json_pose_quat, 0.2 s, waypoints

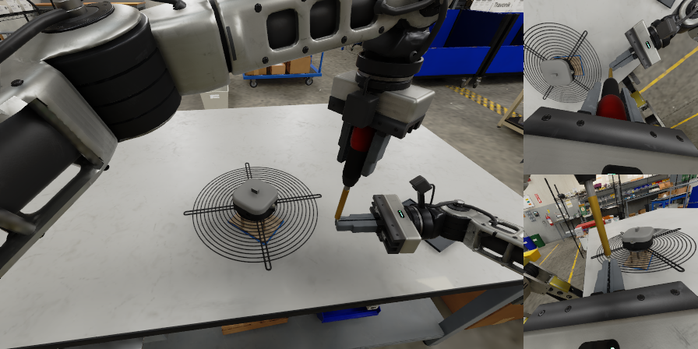R 414 -162 883, 5 99 -11, 100 -5 0, 2. L 416 -149 1040, 0 -1 -100, -79 -61 0, 35. Base. Head 0 40. Camera 125 0 1255, 77 0 -64, 0 -100 0
{"right": {"position": [0.414, -0.162, 0.883], "rotation": [0.459, -0.541, -0.513, -0.483], "gripper": 0.002}, "left": {"position": [0.416, -0.149, 1.040], "rotation": [0.003, 0.898, -0.439, 0.003], "gripper": 0.035}, "base": [0.000, 0.000, 0.000], "head": [0.000, 0.697]}

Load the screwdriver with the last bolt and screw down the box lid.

{"right": {"position": [0.414, -0.162, 0.885], "rotation": [0.460, -0.539, -0.514, -0.483], "gripper": 0.000}, "left": {"position": [0.416, -0.151, 1.038], "rotation": [0.002, 0.977, -0.213, 0.004], "gripper": 0.025}, "head": [-0.018, 0.697]}
